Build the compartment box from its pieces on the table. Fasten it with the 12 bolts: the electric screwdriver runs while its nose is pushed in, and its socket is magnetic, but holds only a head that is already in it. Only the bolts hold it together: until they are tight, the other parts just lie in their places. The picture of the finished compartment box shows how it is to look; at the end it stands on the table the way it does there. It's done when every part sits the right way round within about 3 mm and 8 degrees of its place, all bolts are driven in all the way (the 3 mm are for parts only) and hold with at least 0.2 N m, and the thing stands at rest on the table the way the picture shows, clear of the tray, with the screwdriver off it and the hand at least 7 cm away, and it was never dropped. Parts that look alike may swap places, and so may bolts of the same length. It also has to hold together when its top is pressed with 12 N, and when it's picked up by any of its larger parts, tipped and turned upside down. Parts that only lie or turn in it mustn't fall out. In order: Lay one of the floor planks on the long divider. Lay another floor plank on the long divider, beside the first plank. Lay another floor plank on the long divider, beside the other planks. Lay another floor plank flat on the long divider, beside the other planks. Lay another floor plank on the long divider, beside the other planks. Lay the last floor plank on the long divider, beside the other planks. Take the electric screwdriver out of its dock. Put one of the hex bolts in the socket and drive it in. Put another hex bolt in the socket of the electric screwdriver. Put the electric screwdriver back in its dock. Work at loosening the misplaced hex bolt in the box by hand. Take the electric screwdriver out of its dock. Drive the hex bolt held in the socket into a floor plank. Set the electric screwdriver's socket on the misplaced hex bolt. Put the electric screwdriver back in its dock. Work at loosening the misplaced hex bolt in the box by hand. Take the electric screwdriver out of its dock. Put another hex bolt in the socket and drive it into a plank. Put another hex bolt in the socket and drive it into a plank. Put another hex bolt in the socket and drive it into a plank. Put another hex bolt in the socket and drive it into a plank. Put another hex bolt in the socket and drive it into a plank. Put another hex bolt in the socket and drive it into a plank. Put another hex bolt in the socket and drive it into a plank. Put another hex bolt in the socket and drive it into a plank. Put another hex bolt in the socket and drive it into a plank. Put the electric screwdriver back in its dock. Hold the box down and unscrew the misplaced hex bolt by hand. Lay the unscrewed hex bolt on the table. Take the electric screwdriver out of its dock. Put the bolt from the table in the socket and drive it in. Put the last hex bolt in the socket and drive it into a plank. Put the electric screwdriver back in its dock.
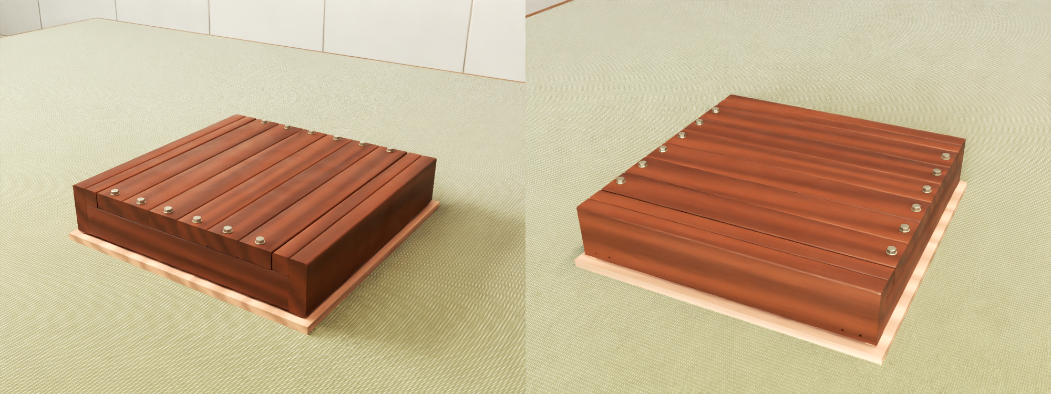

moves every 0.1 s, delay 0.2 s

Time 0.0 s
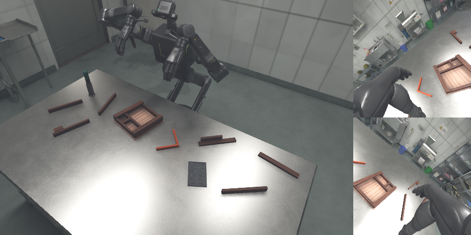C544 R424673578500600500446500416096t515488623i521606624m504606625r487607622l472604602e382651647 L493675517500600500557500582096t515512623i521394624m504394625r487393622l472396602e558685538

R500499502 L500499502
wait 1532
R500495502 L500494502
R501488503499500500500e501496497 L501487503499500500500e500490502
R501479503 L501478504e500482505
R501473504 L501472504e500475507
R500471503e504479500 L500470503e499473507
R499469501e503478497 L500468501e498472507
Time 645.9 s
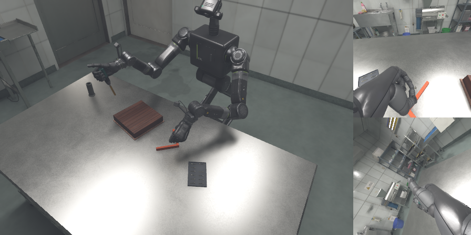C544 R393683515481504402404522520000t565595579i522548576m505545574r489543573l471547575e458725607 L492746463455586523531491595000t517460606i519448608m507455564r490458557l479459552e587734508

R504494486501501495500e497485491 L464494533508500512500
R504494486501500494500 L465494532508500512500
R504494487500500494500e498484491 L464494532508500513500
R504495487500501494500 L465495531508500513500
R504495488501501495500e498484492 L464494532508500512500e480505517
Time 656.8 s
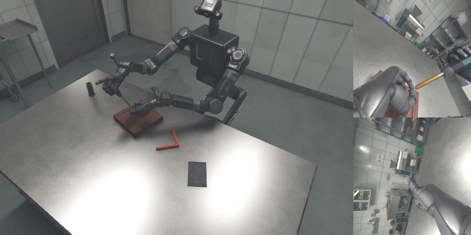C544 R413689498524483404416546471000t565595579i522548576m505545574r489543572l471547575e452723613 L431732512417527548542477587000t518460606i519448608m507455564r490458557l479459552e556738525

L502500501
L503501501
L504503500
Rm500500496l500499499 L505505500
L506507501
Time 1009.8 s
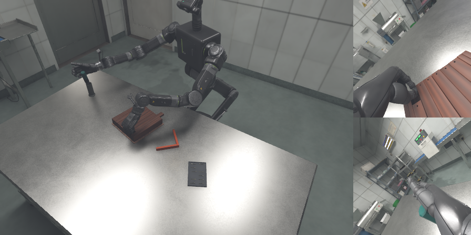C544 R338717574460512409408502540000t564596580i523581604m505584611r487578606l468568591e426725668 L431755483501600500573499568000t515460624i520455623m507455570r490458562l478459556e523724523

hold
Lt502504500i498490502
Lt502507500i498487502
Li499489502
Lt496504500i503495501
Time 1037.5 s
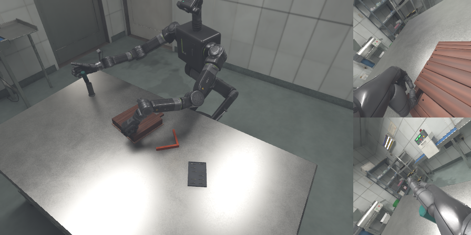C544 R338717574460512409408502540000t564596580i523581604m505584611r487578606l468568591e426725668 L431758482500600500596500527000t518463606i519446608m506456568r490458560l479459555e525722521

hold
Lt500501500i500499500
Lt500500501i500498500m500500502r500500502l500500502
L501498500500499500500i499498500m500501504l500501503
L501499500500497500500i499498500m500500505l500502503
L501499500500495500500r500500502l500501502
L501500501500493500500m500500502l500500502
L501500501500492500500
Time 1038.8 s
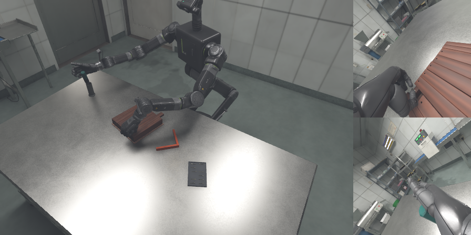C544 R338717574460512409408502540000t564596580i523581604m505584611r487578606l468568591e426725668 L431758481500600500591500542001t517465607i518441608m506457574r490459565l478461559e525723522

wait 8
Lt500501500i500501500m500500501r500500501
Li500505500
hold
Li501505500
Li500501499
Lt501497499i501502498m500500499r500500499l501500499
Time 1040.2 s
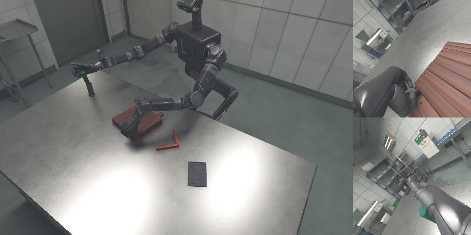C544 R338717574460512409408502540000t564596580i523581604m505584611r487578606l468568591e426725668 L431758482500600500590500543000t517465606i519445608m506457574r490460566l478461559e525723522

Lt501494498i501504497m500500497r500500497l501500497
Lt501493497i501506497
L501499500t500495498i500504498m500500497r500500497l500500497
Lt500494498i500505498m500500497r500500497
Lt500498500i501502499m500500497l500500498
Lm500500497r499499497l500499498
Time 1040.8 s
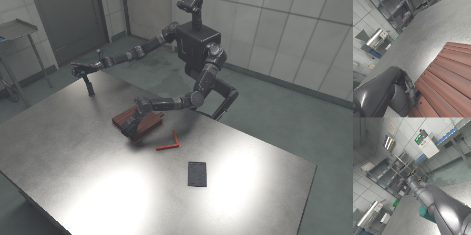C544 R338717574460512409408502540000t564596580i523581604m505584611r487578606l468568591e426725668 L431758482500600500590500543000t518462605i519447607m506457571r491460563l479461556e525723522

L501500499500499500500r499499498
Li500502499m500499499
Lr500499500
Ll500500501
Lr500500501
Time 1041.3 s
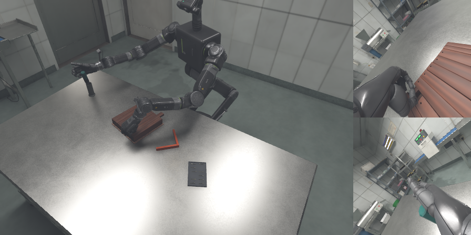C544 R338717574460512409408502540000t564596580i523581604m505584611r487578606l468568591e426725668 L431758482500600500590500544000t518462605i520448607m506456567r490459559l479460554e525723522

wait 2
L502500499500499500500
L502500499500497500500m500500501
L502500499500496500500
L501500499500496500500
L501500499500496500500t499499500
L501500499500496500500
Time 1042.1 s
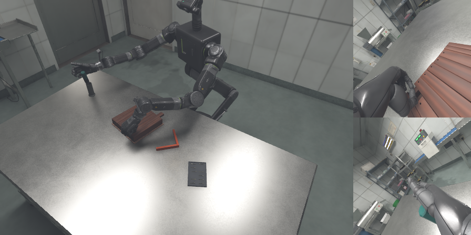C544 R338717574460512409408502540000t564596580i523581604m505584611r487578606l468568591e426725668 L431758482500600500589500547000t518462605i519447607m506456568r490459560l478460554e525724522

L501500499500496500500
L501500499499497500500
L502500499500497500500
L502500498500496500500
L501501498500496500500
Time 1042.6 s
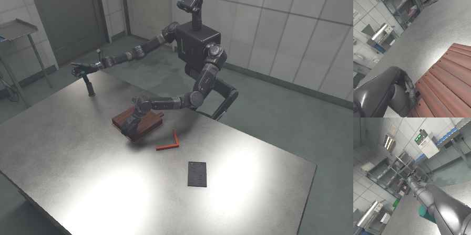C544 R338717574460512409408502540000t564596580i523581604m505584611r487578606l468568591e426725668 L431758482500600499585500552000t518463605i519448607m506456568r490459560l478460554e525724523

L501501499500496500500
L501501499500496500500
L501501499500496500500
L502501499500496500500
L502501499500497500500
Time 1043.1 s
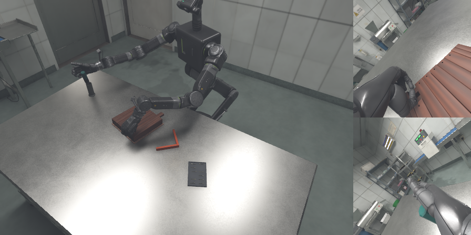C544 R338717574460512409408502540000t564596580i523581604m505584611r487578606l468568591e426725668 L431758482500600499582500558000t518463605i519448607m506456568r490459560l478460554e524724523

hold
hold
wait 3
L502501499500499500500
L502501499500497500500
L502501499500496499500
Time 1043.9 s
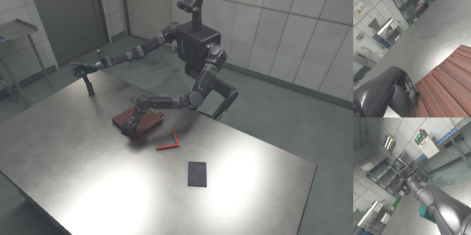C544 R338717574461512409408502540000t564596580i523581604m505584611r487578606l468568591e426725668 L431758482500600499579501561000t518463605i519448607m506456568r490459560l478460554e524725524

L502501499500496499500
L502501499500497500500
L503501499500497500500e501498499
L503501500500496500500
L502501500500496500500t500498500
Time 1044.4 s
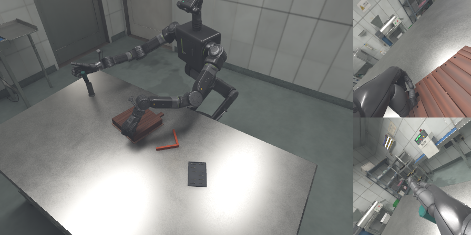C544 R338717574460512409408502540000t564596580i523581604m505584611r487578606l468568591e426725668 L431758482500600499576500566000t517463605i519448607m506456568r490459560l478460554e523725524

L502501500500496500500
L502500499500496500500
L502500499500496500500
L502500499500496500500
L501500499500496500500
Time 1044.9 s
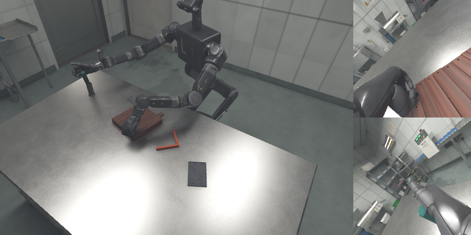C544 R338717574460512409408502540000t564596580i523581604m505584611r487578606l468568591e426725668 L432758482500600499571501570000t517463605i519448607m506456568r490459560l478460554e523724524

L501501499500497500500
L501501500500497500500
L502500500500496500500
hold
hold
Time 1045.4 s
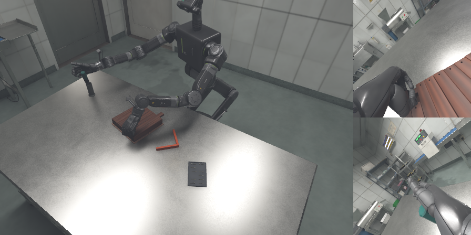C544 R338717574460512409408502540000t564596580i523581604m505584611r487578606l468568591e426725668 L432758482500600499566501575000t517463605i519448607m506456568r490459560l478460554e522725525

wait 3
L501500499500499500500t501498500
L501501499500498500500
L501501500500497500500
L501500500500497500500
L501500500500496500500
